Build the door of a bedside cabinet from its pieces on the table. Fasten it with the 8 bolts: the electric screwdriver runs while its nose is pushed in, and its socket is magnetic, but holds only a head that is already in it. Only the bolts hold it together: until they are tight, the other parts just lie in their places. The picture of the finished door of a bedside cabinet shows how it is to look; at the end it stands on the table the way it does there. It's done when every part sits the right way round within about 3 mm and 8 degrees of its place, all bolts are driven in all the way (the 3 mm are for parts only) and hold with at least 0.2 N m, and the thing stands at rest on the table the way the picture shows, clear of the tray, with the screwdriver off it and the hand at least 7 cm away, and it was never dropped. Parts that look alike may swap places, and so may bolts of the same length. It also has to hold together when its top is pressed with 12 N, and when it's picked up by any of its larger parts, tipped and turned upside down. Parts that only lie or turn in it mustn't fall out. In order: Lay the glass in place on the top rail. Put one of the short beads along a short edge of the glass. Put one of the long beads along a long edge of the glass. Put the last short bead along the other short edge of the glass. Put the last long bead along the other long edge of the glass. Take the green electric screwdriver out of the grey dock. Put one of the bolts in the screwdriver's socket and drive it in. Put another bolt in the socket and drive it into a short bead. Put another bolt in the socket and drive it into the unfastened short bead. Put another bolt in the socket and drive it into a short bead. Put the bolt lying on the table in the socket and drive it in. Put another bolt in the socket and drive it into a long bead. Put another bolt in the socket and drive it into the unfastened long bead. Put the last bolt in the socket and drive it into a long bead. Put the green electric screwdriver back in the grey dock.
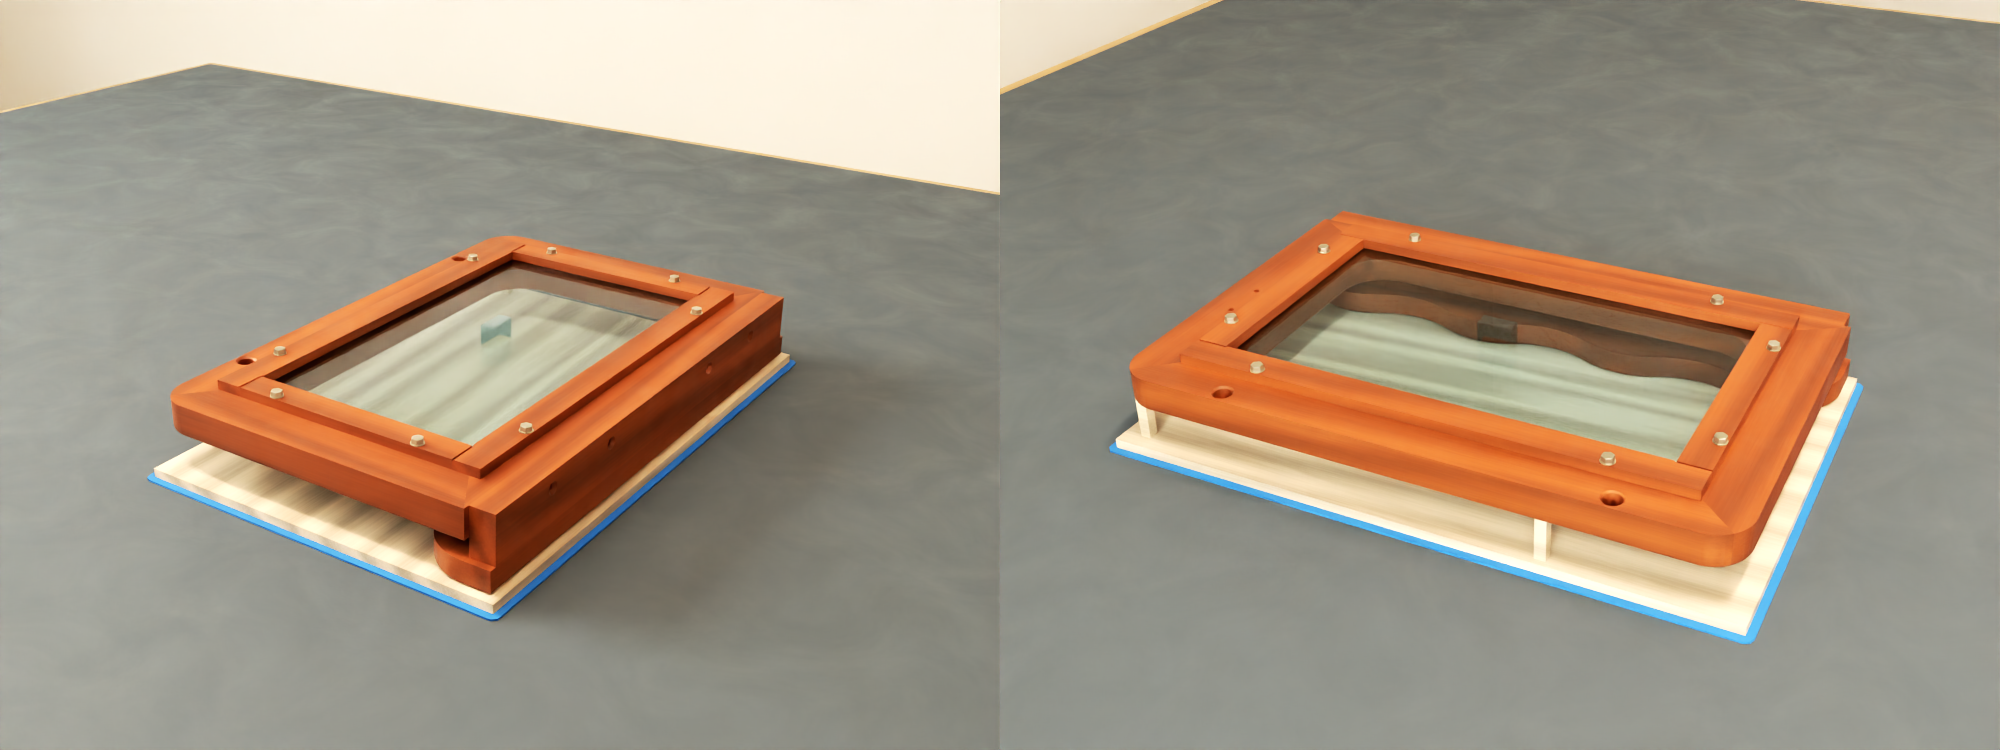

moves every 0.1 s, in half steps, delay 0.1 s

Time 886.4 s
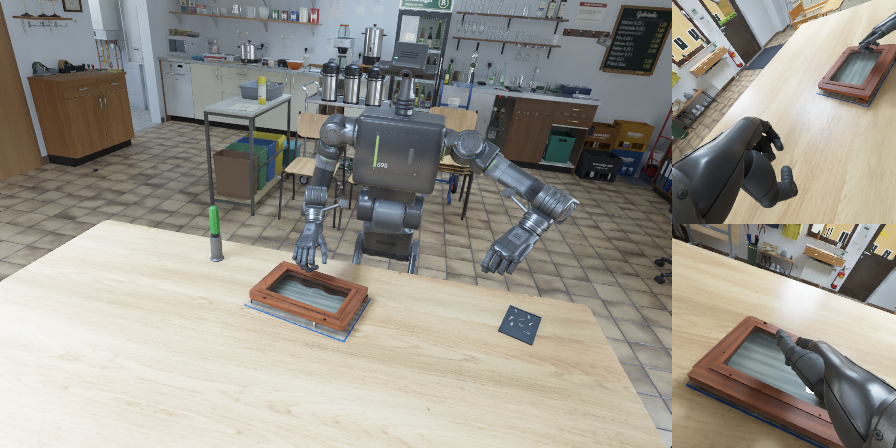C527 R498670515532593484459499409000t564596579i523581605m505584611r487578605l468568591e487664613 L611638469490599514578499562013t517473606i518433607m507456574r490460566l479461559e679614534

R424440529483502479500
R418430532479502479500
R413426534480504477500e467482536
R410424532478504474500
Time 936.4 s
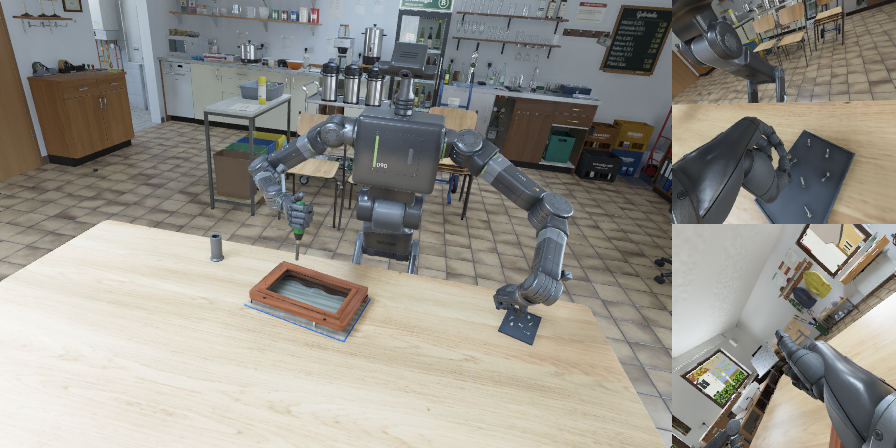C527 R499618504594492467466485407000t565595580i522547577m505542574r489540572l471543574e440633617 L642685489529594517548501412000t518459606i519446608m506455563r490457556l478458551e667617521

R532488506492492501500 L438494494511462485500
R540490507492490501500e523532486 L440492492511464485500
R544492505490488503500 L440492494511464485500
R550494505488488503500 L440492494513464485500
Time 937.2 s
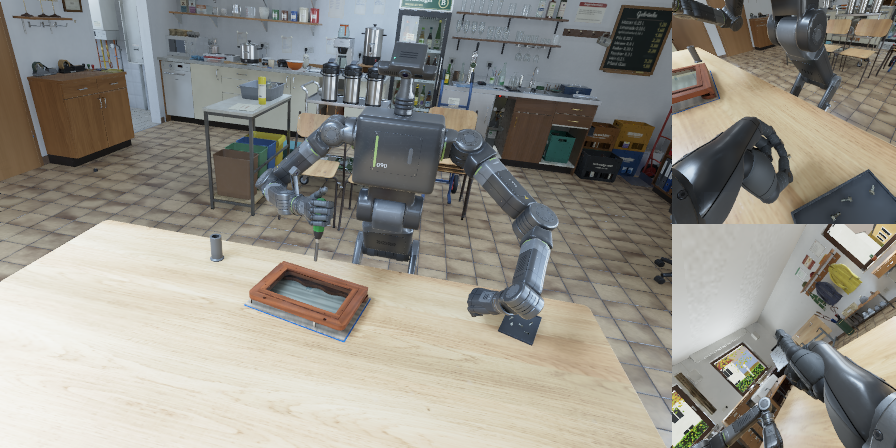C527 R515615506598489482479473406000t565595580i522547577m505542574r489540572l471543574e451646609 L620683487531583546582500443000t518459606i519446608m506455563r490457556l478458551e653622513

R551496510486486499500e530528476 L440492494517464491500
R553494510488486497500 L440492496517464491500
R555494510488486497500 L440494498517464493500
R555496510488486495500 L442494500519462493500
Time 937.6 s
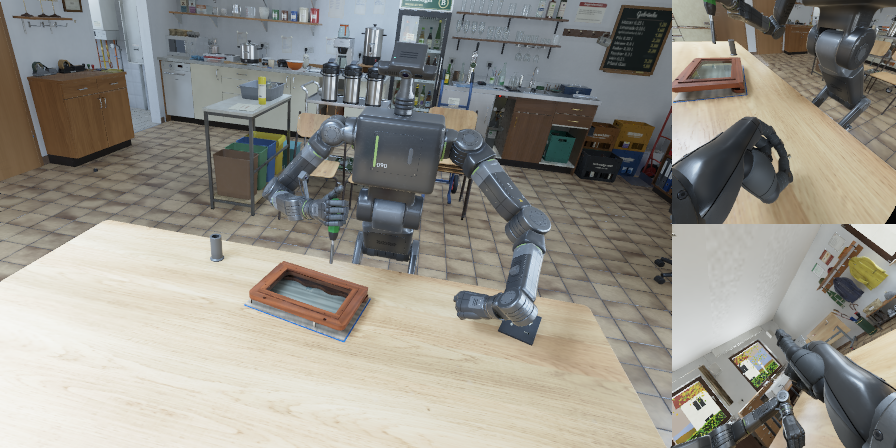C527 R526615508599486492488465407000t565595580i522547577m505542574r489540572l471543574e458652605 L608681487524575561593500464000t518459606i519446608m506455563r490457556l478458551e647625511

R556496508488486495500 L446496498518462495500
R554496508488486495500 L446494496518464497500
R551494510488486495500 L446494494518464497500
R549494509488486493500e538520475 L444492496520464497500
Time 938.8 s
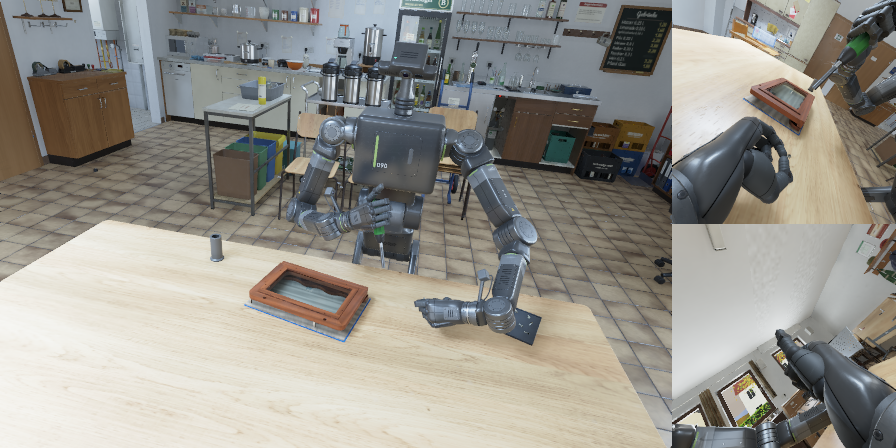C527 R553613512594473520504449414000t565595580i522547577m505542574r489540572l471543574e480663592 L572677486466543583592499539000t518459606i519446608m506455563r490457556l478458551e645636518

R522494506496494496500 L446496500517464509500
R516496503496496498500 L452494501515466509500
R512496503498496498500 L460496503511472509500
R508498503 L474496502508482505500
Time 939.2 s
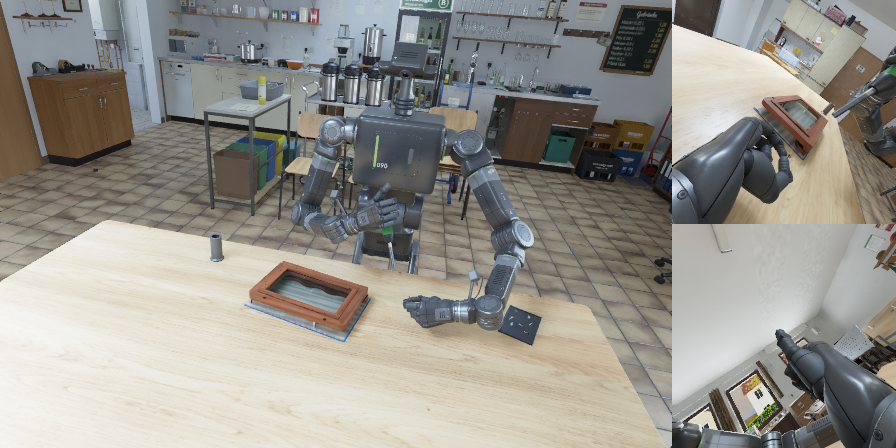C527 R557612513593471523505447415000t565595580i522547577m505542574r489540572l471543574e484664590 L563676485448533578583499556000t518459606i519446608m506455563r490457556l478458551e647641524

R504496502498498500500 L486498501504490502500
hold
hold
L498498502
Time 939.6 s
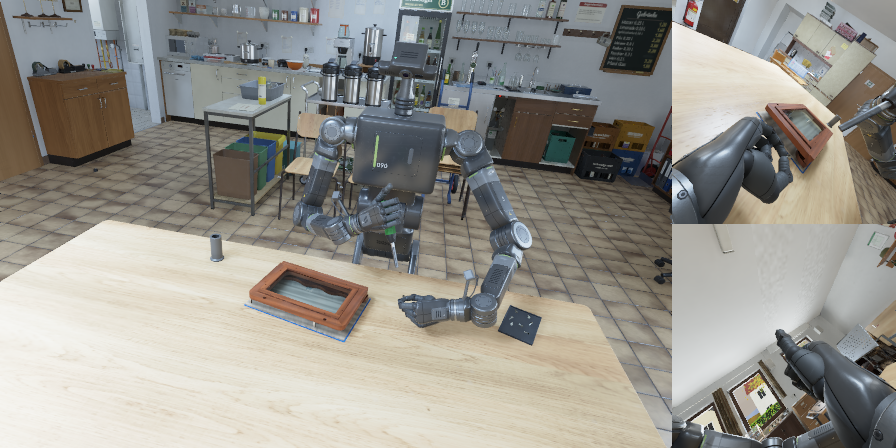C527 R558612513592471525506447415000t565595580i522547577m505542574r489540572l471543574e485664590 L560676485442530576579498561000t518459606i519446608m506455563r490457556l478458551e647642525

hold
hold
hold
R500498502
hold
hold
hold
Lt501494496
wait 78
R500502500
R505514492500504498500 L498498502500498500500
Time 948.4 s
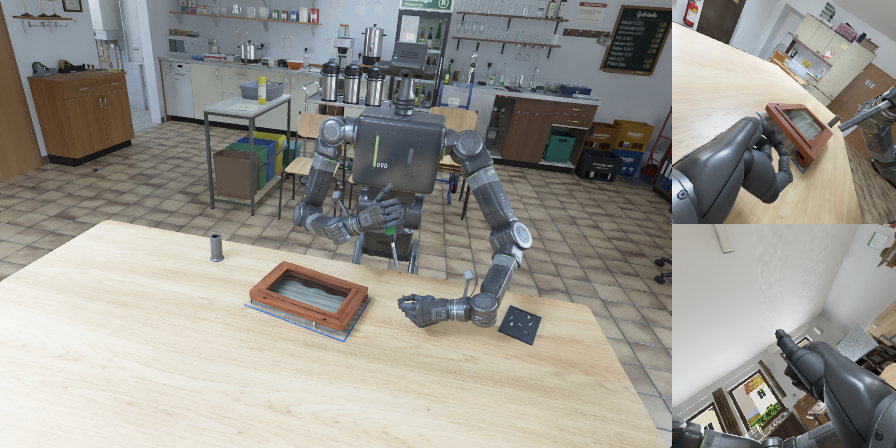C527 R558612513592471525506447415000t565595580i522547577m505542574r489540572l471543574e485664590 L560676485442531576579498561000t518459606i519446608m506455563r490457556l478458551e647642525

R509530485502506498500e522506506 L498496502498496500500
R513544479502508496500 L498496502498494500500
R516548477502510496500 L498496502498494500500
R515546479502510496500 L498496502498492502500
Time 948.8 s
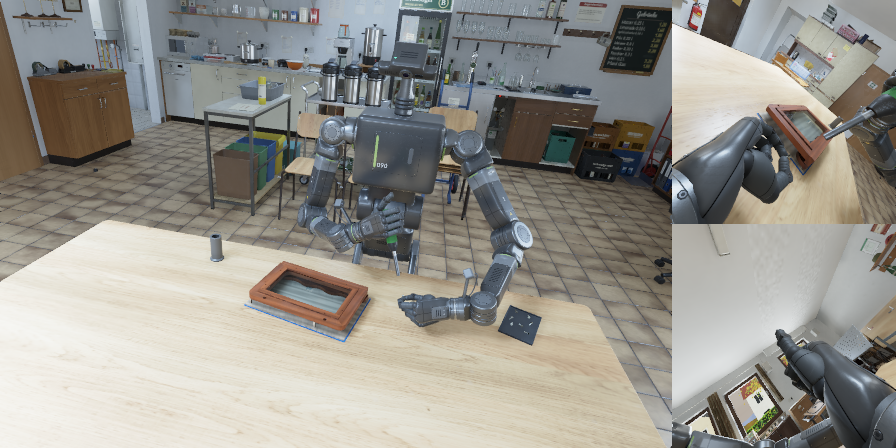C527 R561621508593468518499449414000t565595580i522547577m505542574r489540572l471543574e492666591 L559675485440531573577499564000t518459606i519446608m506455563r490457556l478458551e648642526

R511538481500508498500 L498496502498492502500
R509530485500506500500r500500496 L498498502498492502500
R507522488500504500500 L498498502498494502500
R504514494m500501495 L500500502498494502500
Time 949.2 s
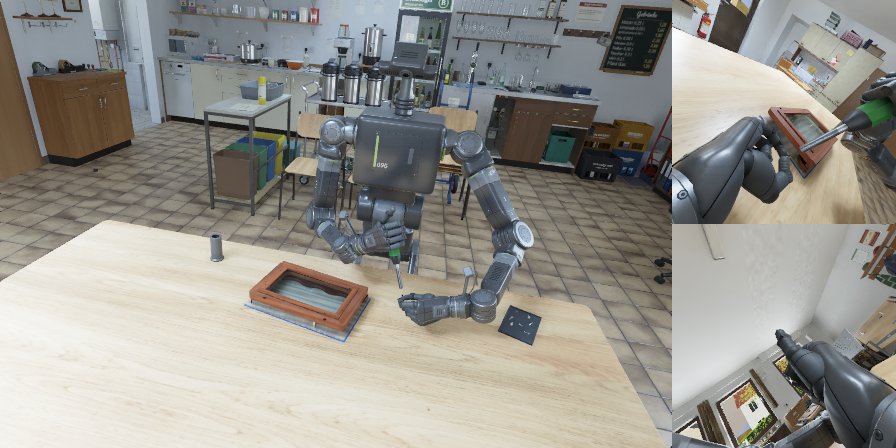C527 R562626505593467515496449414000t565595580i522547577m505542573r489540572l471543574e498667592 L559675485436531570574501567000t518459606i519446608m506455563r490457556l478458551e650643529

R502508496500502500500i500500496 Lt502494496
R500504496r500501496 L498498502498496502500
R500502498500502500500 L498496500
Rl500500498 L498496502i500504498
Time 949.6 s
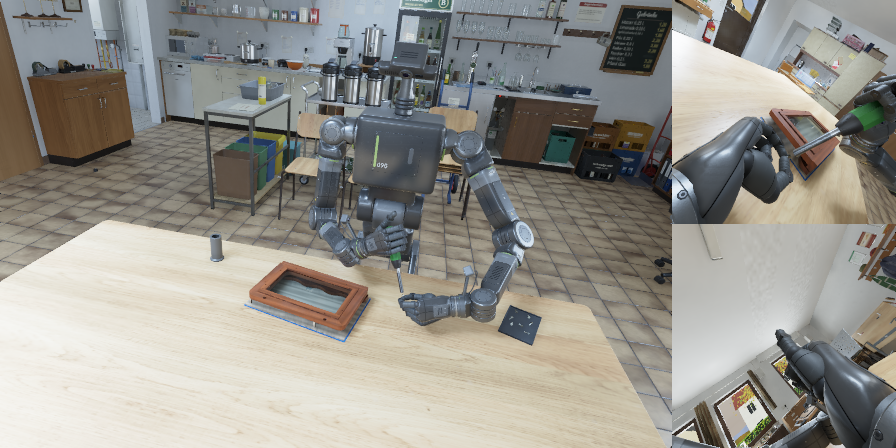C527 R563628504593466514495450414000t565595580i522546577m505542573r489540572l471543574e499667592 L559675485434531568572503569000t519459606i519447608m506455563r490457556l478458551e651643530

hold
Lt501494496
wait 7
Lt500494496
hold
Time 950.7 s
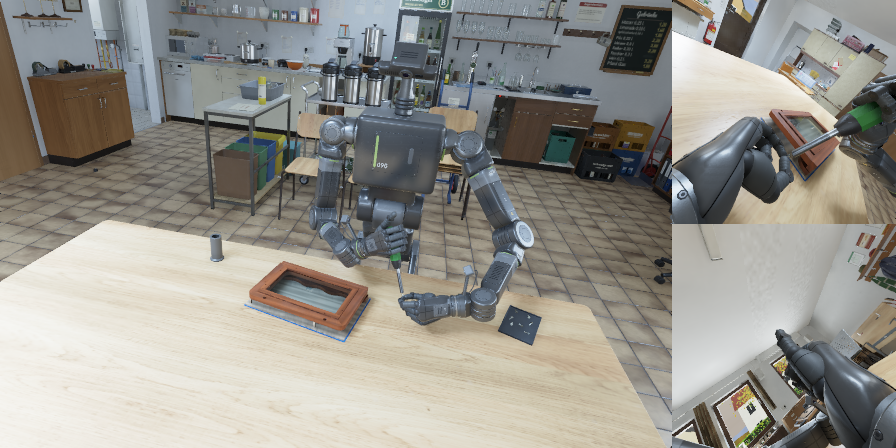C527 R563628504593466514494450414000t565595580i522546577m505542573r489540572l472542574e499667592 L559675485434531568572503569000t519459606i519447607m506455563r490457556l478458551e651643530

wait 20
Lt500494496
hold
hold
hold
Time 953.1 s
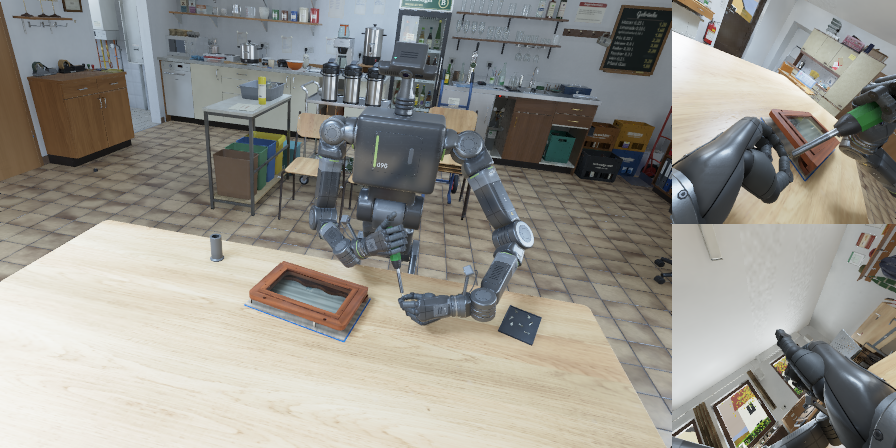C527 R563628504593466514494450414000t565595580i522546577m505542573r489540572l472542574e499667592 L559675485434531568572503569000t518459606i519446608m506455563r490457556l478458551e651643530

hold
hold
hold
hold
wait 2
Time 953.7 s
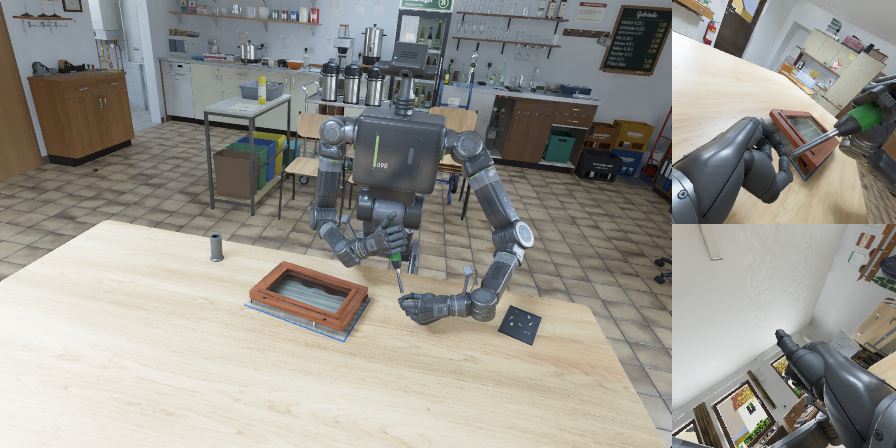C527 R563628504593466514494450414000t565595580i522546577m505542573r489540572l472542574e499667592 L559675485434531568572503569000t518459606i519446608m506455563r490457556l478458551e651643530

Lt500494496
hold
hold
hold
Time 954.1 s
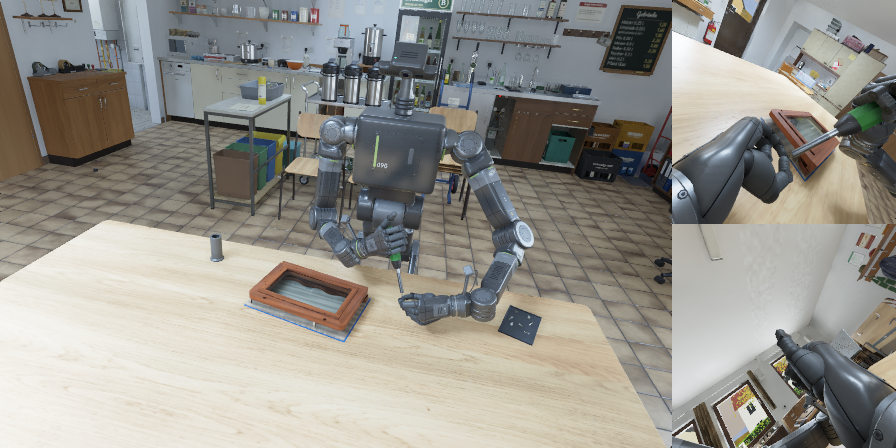C527 R563628504593466514494450414000t565595580i522546577m505542573r489540572l472542574e499667592 L559675485434531568572503569000t518459606i519446608m506455563r490457556l478458551e651643530

hold
hold
hold
hold
